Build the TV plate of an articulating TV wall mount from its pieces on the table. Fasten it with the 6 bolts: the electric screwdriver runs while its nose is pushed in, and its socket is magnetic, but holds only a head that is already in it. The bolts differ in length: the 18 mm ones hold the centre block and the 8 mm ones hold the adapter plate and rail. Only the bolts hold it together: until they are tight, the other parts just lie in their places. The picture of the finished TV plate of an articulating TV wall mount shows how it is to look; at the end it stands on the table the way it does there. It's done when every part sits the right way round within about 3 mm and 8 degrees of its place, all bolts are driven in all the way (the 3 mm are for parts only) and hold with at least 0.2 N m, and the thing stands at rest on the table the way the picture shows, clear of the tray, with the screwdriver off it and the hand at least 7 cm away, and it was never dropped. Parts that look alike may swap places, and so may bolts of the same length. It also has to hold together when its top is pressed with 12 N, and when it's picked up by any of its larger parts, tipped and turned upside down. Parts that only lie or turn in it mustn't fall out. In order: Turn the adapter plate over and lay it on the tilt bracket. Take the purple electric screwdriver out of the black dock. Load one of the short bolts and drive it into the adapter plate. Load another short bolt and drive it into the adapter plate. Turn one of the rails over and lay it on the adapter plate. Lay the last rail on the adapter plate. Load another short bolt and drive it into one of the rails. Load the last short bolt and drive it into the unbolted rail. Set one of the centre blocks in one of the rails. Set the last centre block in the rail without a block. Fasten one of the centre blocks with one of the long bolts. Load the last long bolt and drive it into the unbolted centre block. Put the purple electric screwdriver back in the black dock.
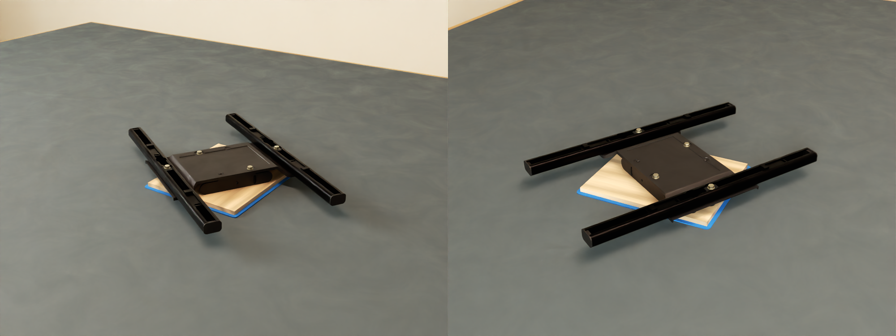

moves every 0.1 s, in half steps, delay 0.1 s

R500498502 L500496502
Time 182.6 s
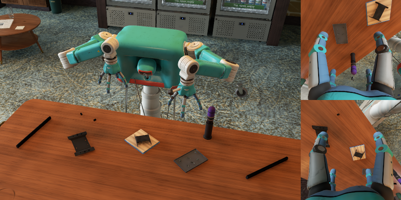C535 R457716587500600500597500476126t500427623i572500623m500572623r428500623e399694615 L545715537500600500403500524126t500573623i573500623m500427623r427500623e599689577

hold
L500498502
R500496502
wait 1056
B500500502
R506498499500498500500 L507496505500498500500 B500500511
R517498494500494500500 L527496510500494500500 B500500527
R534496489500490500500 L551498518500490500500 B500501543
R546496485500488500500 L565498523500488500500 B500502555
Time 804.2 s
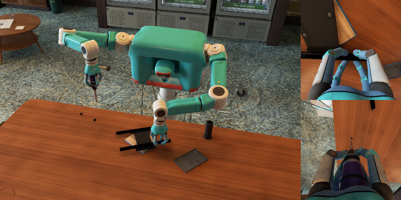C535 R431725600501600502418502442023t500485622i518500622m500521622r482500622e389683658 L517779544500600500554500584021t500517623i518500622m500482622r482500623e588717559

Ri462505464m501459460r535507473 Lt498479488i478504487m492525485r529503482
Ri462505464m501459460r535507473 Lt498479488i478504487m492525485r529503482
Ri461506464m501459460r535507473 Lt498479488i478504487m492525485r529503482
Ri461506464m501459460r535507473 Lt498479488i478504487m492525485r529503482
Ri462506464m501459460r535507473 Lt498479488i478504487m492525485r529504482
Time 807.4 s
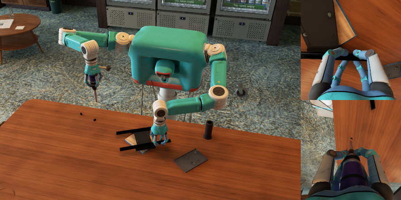C535 R431725600501600502418502442023t500485622i518500622m500521622r482500622e389683658 L517779544500600500554500584021t500517623i518500622m500482622r482500623e588717559

Ri461506464m501459460r535507473 Lt498479487i478504487m492524485r529504482
Ri461506464m501459460r535507473 Lt498479487i478504487m492524485r529504482
Ri461506464m501459460r535507473 Lt498479488i478504487m492524486r529504482
Ri461506464m501459460r535507473 Lt498479488i478504487m492524486r529504482
Ri461506464m501459460r535507473 Lt498479488i478504487m492524486r529504482
Ri461506464m501459460r535507473 Lt498479487i478504487m492524485r529504482
Ri461506464m501459460r535507473 Lt498479487i478504487m492524485r529504482
Ri461506464m501459460r535507473 Lt498479488i478504487m492524486r529504482
Ri461506464m501459460r535507473 Lt498479488i478505487m492524486r529504482
Ri461506464m501459460r535507473 Lt498479488i478505487m492524486r529504482
Ri461506464m501459460r535507473 Lt498479488i478505487m492524486r529504482
Ri461506464m501459460r535507473 Lt498479488i478505487m492524486r529504482
Ri461506464m501459460r535507473 Lt498479488i478505487m492524486r529504482
Ri461506464m501459460r535507473 Lt498479487i478505487m492524486r529504482
Ri461506464m501459460r535507473 Lt498479487i478505487m492524486r529504482
Ri461506464m501459460r535507473 Lt498479488i478505487m492524486r529504482
Ri461506464m501459460r535507473 Lt498479488i478505487m492524486r529504482
Ri461506464m501459460r535507473 Lt498479488i478505487m492524486r529504482
Ri461506464m501459460r535507473 Lt498479487i478505487m492524486r529504482
Ri461506464m501459460r535507473 Lt498479487i478505487m492524486r529504482
Ri461506464m501459460r535507473 Lt498479487i478505487m492524486r528504482
Ri461506464m501459460r535507473 Lt498479488i478505487m492524486r528504482
Ri461506464m501459460r535507473 Lt498479488i478505487m492524486r529505482
Ri461506464m501459460r535507473 Lt498479488i478505487m491524486r529505482
Ri461506464m501459460r534507473 Lt498479487i478505487m491524486r529505482
Ri461506464m501459460r534507473 Lt498479487i478505487m491524486r528505482
Ri461506464m501459460r534507473 Lt498479487i478505487m491524486r528505482
Ri461506464m501459460r534507473 Lt498479487i478505487m491524486r528505482
Ri461506464m501459460r534507473 Lt498479487i478505487m491524486r528505482
Ri461506464m501459460r534507473 Lt498479487i479505487m491524486r528505482
Ri461506464m501459460r534507473 Lt498479488i479505487m491524486r528505482
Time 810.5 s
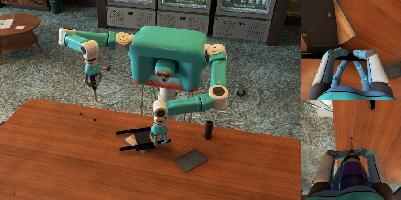C535 R431725600501600502418502442023t500485622i518500622m500521622r482500622e389683658 L517779544500600500554500584021t500517623i518500622m500482622r482500623e588717559

Ri461506464m501459460r534507473 Lt498479487i479505487m491524486r528505482
Ri461506464m501459460r534507473 Lt498479487i478505487m491524486r528505482
Ri461506463m501459459r534507473 Lt498479487i479505487m491524486r528505482
Ri461506463m501459459r534507473 Lt498479487i479505487m491524486r528505482
Ri461506463m501459460r534507473 Lt498479487i479505487m491524486r528505482
Ri461506464m501459461r534507473 Lt498479487i479505487m491524486r528505482
Ri461506463m501459460r534507473 Lt498479487i479505487m491524486r528505482
Ri461506464m501459460r534507473 Lt498479487i479505487m491524486r528505482
Ri461506464m501459460r534507473 Lt498479487i479505487m491524486r528505482
Ri461506464m501459460r534507473 Lt498479487i479505487m491523486r528505482
Ri461506463m501459460r534507473 Lt498479487i479505487m491523486r528505482
Ri461506463m501459460r534507473 Lt498479487i479505487m491523486r528505482
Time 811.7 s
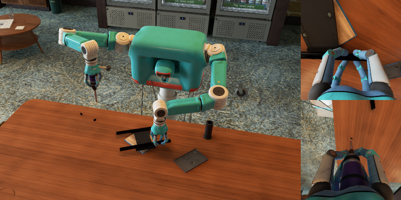C535 R431725600501600502418502442023t500485622i518500622m500521622r482500622e389683658 L517779544500600500554500584021t500517623i518500622m500482622r482500623e588717559

Ri461506463m501459460r534507473 Lt498479487i479505487m491523486r528505482
Rt501518490i461506464m501459460r534507473 Lt498479487i479505487m491523486r528505482
Ri461506464m501459460r534507473 Lt498479487i479505487m491523486r528505482
Ri461506463m501459460r534507473 Lt498479487i479505487m491523486r528505482
Ri461506463m501459460r534507473 Lt498479487i479505487m491523486r528505482
Ri461506463m501459460r534507473 Lt498479487i479505487m491523486r528505482
Ri461506463m501459460r534507473 Lt498479487i479505487m491523486r528505482
Ri461506463m501459460r534507473 Lt498479487i479505487m491523486r528505482
Ri461506463m501459460r534507473 Lt498479487i479505487m491523486r528505482
Ri461506463m501459460r534507473 Lt498479487i479505487m491523486r528505482
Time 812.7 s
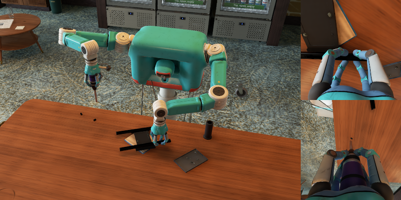C535 R431725600501600502418502442023t500485622i518500622m500521622r482500622e389683658 L517779544500600500554500584021t500517623i518500622m500482622r482500623e588717559

Ri461506463m501459460r534507473 Lt498479487i479505487m491523486r528505482
Ri461506463m501459460r534507473 Lt498479487i479505487m491523486r528505482
Ri461506463m501459460r534507473 Lt498479487i479505487m491523486r528505482
Ri461506463m501459460r534507473 Lt498479487i479505487m491523486r528505482
Ri461506463m501459460r534507473 Lt498479488i479505488m491523487r528505483
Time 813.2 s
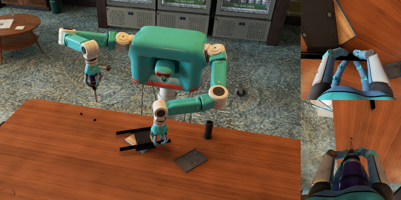C535 R431725600501600502418502442023t500485622i518500622m500521622r482500622e389683658 L517779544500600500554500584021t500517623i518500622m500482622r482500623e588717559

Ri461506463m501459460r534507473 Lt498479488i479505488m491523487r528505483
Ri461506463m501459460r534507473 Lt498479487i479505487m491523486r528505482
Ri461506463m501459460r534507473 Lt498479487i479505487m491523486r528505482
Ri461506463m501459460r534507473 Lt498479487i479505487m491523486r528505482
Ri461506463m501459460r534507473 Lt498479488i479505488m491523487r528505483
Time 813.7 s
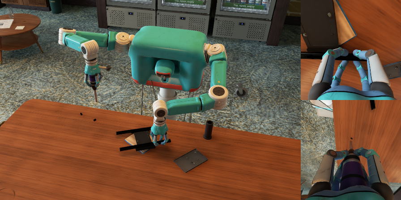C535 R431725600501600502418502442023t500485622i518500622m500521622r482500622e389683658 L517779544500600500554500584021t500517623i518500622m500482622r482500623e588717559

Ri461506463m501459460r534507473 Lt498479488i479505488m491523487r528505483
Ri461506463m501459460r534507473 Lt498479488i479506488m491523487r528505483
Ri461506463m501459460r534507473 Lt498479487i479506487m491523486r528505482
Ri461506463m501459460r534507473 Lt498479487i479506487m491523486r528505482
Ri461506463m501459460r534507473 Lt498479488i479506488m491523487r528505483
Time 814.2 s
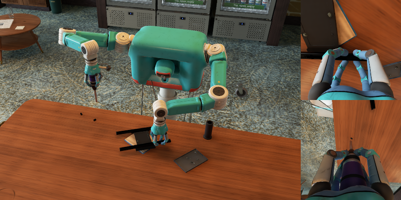C535 R431725600501600502418502442023t500485622i518500622m500521622r482500622e389683658 L517779544500600500554500584021t500517623i518500622m500482622r482500623e588717559

Ri461506463m501459460r534507473 Lt498479488i479506488m491523487r528505483
Ri461506463m501459460r534507473 Lt498479488i479506488m491523487r528505483
Ri461506463m501459460r534507473 Lt498479487i479506487m491523486r528505482
Ri461506463m501459460r534507473 Lt498479487i479506487m491523486r528505482
Ri461506463m501459460r534507473 Lt498479488i479506488m491523487r528505483
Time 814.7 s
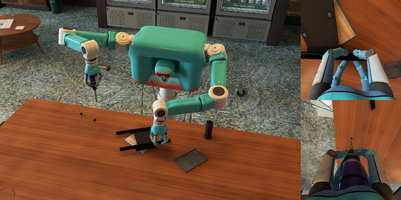C535 R431725600501600502418502442023t500485622i518500622m500521622r482500622e389683658 L517779544500600500554500584021t500517623i518500622m500482622r482500623e588717559

Ri461506463m501459460r534507473 Lt498479488i479506488m491523487r528505483
Ri461506463m501459460r534507473 Lt498479488i479506488m491523487r528505483
Ri461506463m501459460r534507473 Lt498479488i479506488m491523487r528505483
Ri461506463m501459460r534507473 Lt498479488i479506488m491523487r528505483
Ri461506463m501459460r534507473 Lt498479488i479506488m491523487r528505483
Ri461506463m501459460r534507473 L500504500t498479488i479506488m491523487r528505483
Ri461506463m501459460r534508473 L500512500500498500500t498479488i479506488m491523487r528505483
Ri461506463m501459460r534508473 L500514500t498479488i479506488m491523487r528505483
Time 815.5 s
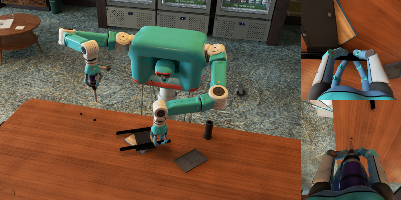C535 R431725600501600502418502442023t500485622i518500622m500521622r482500622e389683658 L517779544500600500554500584021t500517623i518500622m500482622r482500623e588717559

Ri461506463m501459460r534508473 L500510500t498479488i479506488m491523487r528505483
Ri461506463m501459460r534508473 L500504500t498479488i479506488m491523487r528506483
Ri461506464m501459460r534508474 Lt498479487i479506487m491523487r528506482
Ri461506464m501459460r534508474 L502496499t498479487i479506487m491523487r528506482
Ri461506463m501459460r534508473 Lt498479487i479506487m491523487r528506482
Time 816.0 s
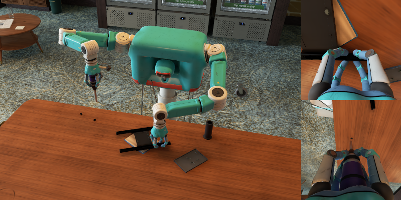C535 R431725600501600502418502442023t500485622i518500622m500521622r482500622e389683658 L517782544500600500553500585021t500517623i518500622m500482622r482500623e587719559

Ri461506463m501459460r534508473 L503496503t498479488i479506488m491523487r528506483
Ri461506463m501459460r534508473 L503496505500498500500t498479488i479506488m491523487r529506483
Ri461506464m501459460r534508474 Lt498479488i479506488m491523487r528506483
Ri461506464m501459460r534508474 L501496504t498479488i479506488m491523487r528506482
Ri461506464m501459460r534508474 L499496504t498479488i479506488m491523487r529506482
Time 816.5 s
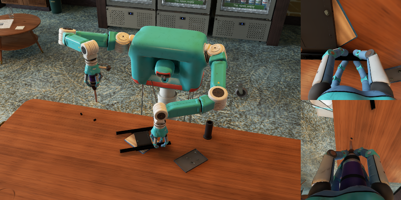C535 R431725600501600502418502442023t500485622i518500622m500521622r482500622e389683658 L517782544500600500552500585021t500517623i518500622m500482622r482500623e588719559

Ri461506463m501459460r534508473 L499496502t498479488i479506488m491523487r529506482
Ri461506463m501459460r534508473 L498496501t498479487i479506488m491523487r528506482
Ri461506464m501459460r534508474 Lt498479487i479506488m491523487r529506482
Ri461506464m501459460r534508474 L498494499t498479487i479506488m491523487r529506482
Ri461506464m501459460r534508474 Lt498479487i479506488m491523487r529506482
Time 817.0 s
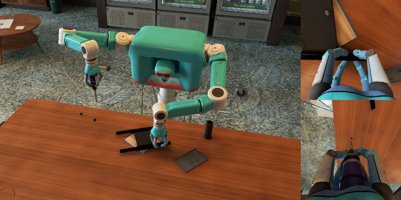C535 R431725600501600502418502442023t500485622i518500622m500521622r482500622e389683658 L517783544500600500552500585021t500517623i518500622m500482622r482500623e587719559

Ri461506464m501459460r534508474 L500496500t498479488i479506488m491522487r529506482
Ri461506464m501459460r534508474 L500496500t498479488i479506488m491522487r529506482
Ri461506464m501459460r534508474 Lt498479488i479506488m491522487r529506482
Ri461506464m501459460r534508474 L502496501t498479487i479506488m491522487r529506482
Ri461506464m501459460r534508474 Lt498479487i479506488m491522487r529506482
Ri461506464m501459460r534508474 L501496502t498479487i479506488m491522487r529506482
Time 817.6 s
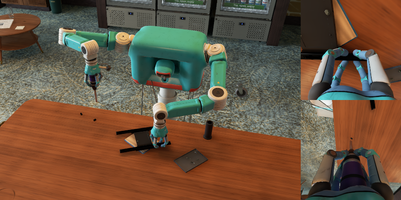C535 R431725600501600502418502442023t500485622i518500622m500521622r482500622e389683658 L517782544500600500553500585021t500517623i518500622m500482622r482500623e587719559

Ri461506464m501459460r534508474 Lt498479488i479506488m491522488r529506482
Ri461506464m501459460r534508474 Lt498479488i479506488m491522488r529506482
Ri461506464m501459460r534508474 Lt498479487i479506488m491522487r529506482
Ri461506464m501459460r534508474 Lt498479487i479506488m491522487r529506482
Ri461506463m501459460r534508474 Lt498479488i479506488m491522488r529506482
Ri461506463m501459460r534508474 Lt498479488i479506488m491522488r529506482
Ri461506464m501459460r534508474 Lt498479488i479506488m491522488r529506482
Ri461506464m501459460r534508474 Lt498479488i479506488m491522488r529506482
Ri461506463m501459460r534508474 Lt498479487i479506488m491522487r529506482
Ri461506463m501459460r534508474 Lt498479487i479506488m491522487r529506482
Ri461506463m501459460r534508474 Lt498479488i479506488m491522488r529506482
Ri461506463m501459460r534508474 Lt498479488i479506488m491522488r529506482
Ri461506463m501459460r534508474 Lt498479488i480507488m491521488r528506482
Ri461506463m501459460r534508474 Lt498482490i483507490m492517491r524507486
Ri461506463m501459460r534508474 L501498502t499484492i485507492m493515493r521507488
Ri461506463m501459460r534508474 Lt499486493i487506493m494513494r519506490
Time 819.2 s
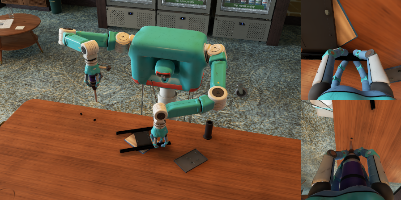C535 R431725600501600502418502442023t500485622i518500622m500521622r482500622e389683658 L517782544500600500552500585022t500517623i518500622m500482622r482500623e587719559

Ri461506463m501459460r534508474 L501498502t499487494i488506495m494512495r518506491
Ri461506463m501459460r534508474 Lt499487494i488505495m494512495r517506492
Ri461506463m501459460r534508474 Lt499487494i489505495m494511495r517505492
Ri461506463m501459460r534508474 Lt499488494i489505495m495511495r516505492
Ri461506463m501459460r534508474 Lt499488494i490505495m495511495r516505492
Ri461506463m501459460r534508474 Lt499488494i490505495m495511495r516505492
Ri461506463m501459460r534508474 Lt499488495i490505496m495510496r516505493
Ri461506463m501459460r534508474 Lt499488494i490505496m495510495r516505492
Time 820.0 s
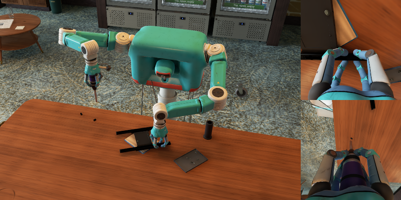C535 R431725600501600502418502442023t500485622i518500622m500521622r482500622e389683658 L517783544500600500552500585023t500517623i518500622m500481623r481500623e587719559

Ri461506463m501459460r534508474 Lt499488494i491505496m495510495r516505492
Ri461506463m501459460r534508474 Lt499491496i492503497m497508497r513503495
Ri461506463m501459460r534508474 Lt500496499i497502499m498503499r505502498
Ri461506463m501459460r534508474 Lt500501500i501500500m500499500r499500500
Ri461506463m501459460r534508474 Lt500502500i502500500m500498500r498500500
Ri461506463m501459460r534508474 Lt500503500i503500500m500497500r497500500
Ri461506463m501459460r534508474 Lt500504500i504500500m500496500r497500500
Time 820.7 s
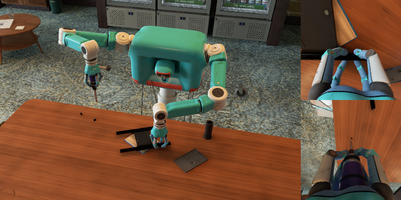C535 R431725600501600502418502442023t500485622i518500622m500521622r482500622e389683658 L517783544500600500552500585027t500519624i520500622m500479623r479500624e587719559

Ri461506463m501459460r534508474 Lt500507499i507500500m500494500r495500499
Ri461506463m501459460r534508474 Lt500505499i507500500m500496500
Ri461506463m501459460r534508474 Li503500500m500499500r498500499
Ri461506463m501459460r534508474 Li500500501
Ri461506463m501459460r534508474
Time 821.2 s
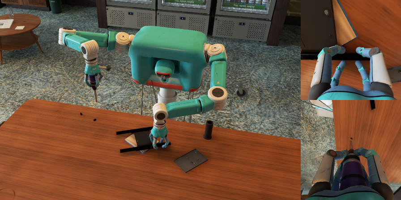C535 R431725600501600502418502442023t500485622i518500622m500521622r482500622e389683658 L517783544500600500552500585038t500526623i526500623m500475623r474500623e587719559

Ri461506463m501459460r534508474 Lt500499500
Ri461506463m501459460r534508474
Ri461506463m501459460r534508474
Ri461506463m501459460r534508474
Ri461506463m501459460r534508474
Ri461506463m501459460r534508474
Ri461506463m501459460r534508474
Ri461506463m501459460r534508474
Ri461506463m501459460r534508474 L500492500
Ri461506463m501459460r534508474 L500476500
Ri461506463m501459460r534508474 L501460502
Ri461506463m501459460r534508474 L501456502
Ri461506463m501459460r534508474 L501462502
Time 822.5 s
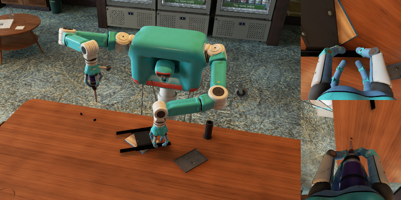C535 R431725600501600502418502442023t500485622i518500622m500521622r482500622e389683658 L517779544500600500552500585037t500525623i526500623m500475623r474500623e588717559

Ri461506463m501459460r534508474 L501478502
Ri461506463m501459460r534508474
Ri461506463m501459460r534508474 L501496502
Ri461506463m501459460r534508474
Ri461506463m501459460r534508474
Ri461506463m501459460r534508474
Ri461506463m501459460r534508474
Ri461506463m501459460r534508474
Ri461506463m501459460r534508474
Ri461506463m501459460r534508474
Ri461506463m501459460r534508474
Ri461506463m501459460r534508474
Ri461506463m501459460r534508474
Ri461506463m501459460r534508474
Ri461506463m501459460r534508474
Ri461506463m501459460r534508474
Ri461506463m501459460r534508474
Ri461506463m501459460r534508474
Ri461506463m501459460r534508474
Ri461506463m501459460r534508474
Ri461506463m501459460r534508474
Ri461506463m501459460r534508474
Ri461506463m501459460r534508474
Ri461507463m501459460r534508474
Ri461507463m501459460r534508474
Ri461507463m501459460r534508474
Ri461507463m501459460r534508474
Ri461507463m501459460r534508474
Ri461507463m501459460r534508474
Ri461507463m501459460r534508474
Ri461507463m501459460r534508474
Ri461507463m501459460r534508474
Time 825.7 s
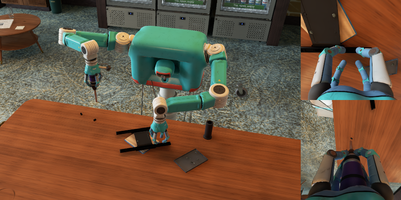C535 R431725600501600502418502442023t500485622i518500622m500521622r482500622e389683658 L517774544500600500552500585037t500525623i526500623m500475623r474500623e588714558

Ri461507463m501459460r534508474
Ri461507463m501459460r534508474
Ri461507463m501459460r534508474
Ri461507463m501459460r534508474
Ri461507463m501459460r534508474
Ri461507463m501459460r534508474
Ri461507463m501459460r534508474
Ri461507463m501459460r534508474
Ri461507463m501459460r534508474
Ri461507463m501459460r534508474
Ri461507463m501459460r534508474
Ri461507463m501459460r534508474
Ri461507463m501459460r534508474
Ri461507463m501459460r534508474
Ri461507463m501459460r534508474
Ri461507463m501459460r534508474
Ri461507463m501459460r534508474
Ri461507463m501459460r534508474
Ri461507463m501459460r534508474
Ri461507463m501459460r534508474
Ri461507463m501459460r534508474
Ri461507463m501459460r534508474
Ri461507463m501459460r534508474
Ri461507463m501459460r534508474
Ri461507463m501459460r534508474
Ri461507463m501459460r534508474
Ri461507463m501459460r534508474
Ri461507463m501459460r534508474
Ri461507463m501459460r534508474
Ri461507463m501459460r534509474
Ri461507463m501459460r534509474
Ri461507463m501459460r534509474
Ri461507463m501459460r534509474
Ri461507463m501459460r534509474
Ri461507463m501459460r534509474
Ri461507463m501459460r534509474
Ri461507463m501459460r534509474
Ri461507463m501459460r534509474
Ri461507463m501459460r534509474
Ri461507463m501459460r534509474
Ri461507463m501459460r534509474
Ri461507463m501459460r534509474
Ri461507463m501459460r534509474
Ri461507463m501459460r534509474
Ri461507463m501459460r534509474
Ri461507463m501459460r534509475
Ri461507463m501459460r534509475
Ri461507463m501459460r534509474
Ri461507463m501459460r534509474
Ri461507463m501459460r534509475
Ri461507463m501459460r534509475
Ri461507463m501459460r534509475
Ri461507463m501459460r534509475
Ri461507463m501459460r534509475
Ri461507463m501459460r534509475
Ri461507463m501459460r534509475
Ri461507463m501459460r534509475
Ri461507463m501459460r534509475
Ri461507463m501459460r534509475
Ri461507463m501459460r534509475
Ri461507463m501459460r534509475
Ri461507463m501459460r534509475 Lt500501500i501500500m500499500r499500501
Ri461507463m501459460r534509475 Lt500508503i512500503m500492503r490500503
Ri461507463m501459460r534509475 Lt500523505i537500502m500476505r463500503
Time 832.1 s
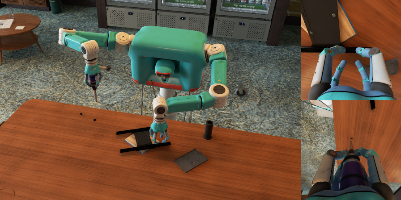C535 R431725600501600502418502442023t500485622i518500622m500521622r482500622e389683658 L517774544500600500552500585037t500525623i526500623m500475623r474500623e588714558

Ri461507463m501459460r534509475 Lt500537502i558500492m500462502r442500492
Ri461507463m501459460r534509475 Lt500535498i552500487m500461497r447500487
Ri461507463m501459460r534509475 Lt500524496
Ri461507463m501459460r534509475 Lt500513496
Ri461507463m501459460r534509475 Li510500493r492500493
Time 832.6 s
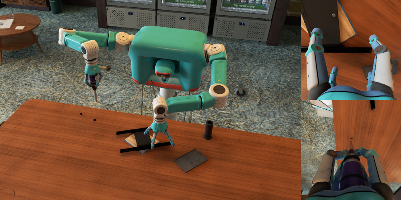C535 R431725600501600502418502442023t500485622i518500622m500521622r482500622e389683658 L517774544500600500552500585121t500567625i586500617m500432625r414500616e588714558

Ri461507463m501459460r534509475 Li507500494r494500495
Ri461507463m501459460r534509475 Lt500501500r494500495
Ri461507463m501459460r534509475 Li503500497
Ri461507463m501459460r534509475 Li502500498
Ri461507463m501459460r534509475 Li502500498
Ri461507463m501459460r534509475
Ri461507463m501459460r534509475 Li502500498
